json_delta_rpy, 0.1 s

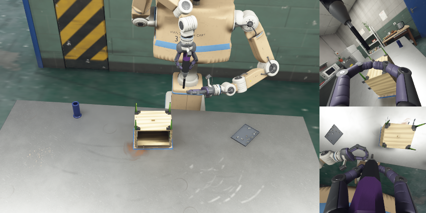R 293 -44 410, -1 2 -100, 12 -99 -2, 26, tips 0 -26 146, 0 17 146. L 291 -19 247, 30 -95 8, -78 -29 -56, 0, tips 0 7 130, 0 -6 130. Base. Camera 1726 -138 1416, -75 -1 -66, -4 100 3

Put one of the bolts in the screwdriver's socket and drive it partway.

{"right": {"grip": 0.09}, "left": {"position": {"x": -0.4, "y": -4.1, "z": -8.6}, "rotation": {"roll": -5.8, "pitch": 5.2, "yaw": -0.3}}}
